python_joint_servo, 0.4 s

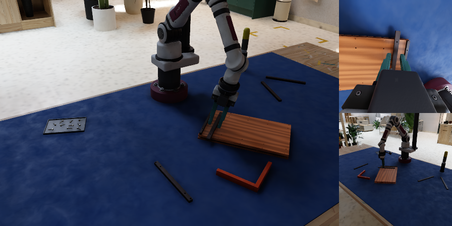R joints -1 38 107 -24 52 48, 358 -23 56, -15 -12 -98, -78 -60 20, 24. Camera 1036 -634 653, -72 45 -53, 52 85 1
arm.servo_j([-0.019, 0.670, 1.860, -0.418, 0.905, 0.829])
arm.gripper.move(0.024)

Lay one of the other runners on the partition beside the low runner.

arm.servo_j([0.013, 0.538, 2.110, -0.152, 0.574, 0.756])
